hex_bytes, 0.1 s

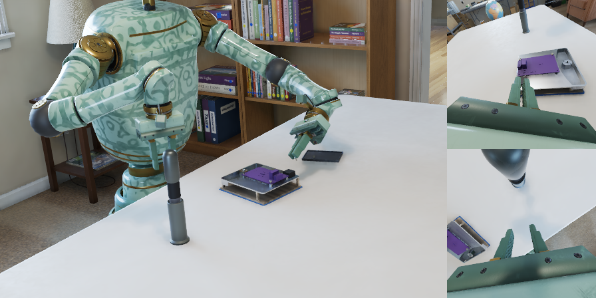R -190 553 1472, 0 100 1, -92 0 -38, 33. L 149 628 1668, -54 47 -70, -56 41 72, 6. Base. Camera 1476, -3 34 94, 100 8 0

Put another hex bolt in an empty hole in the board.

800800800800800800B208277DD896827899682F80800800800
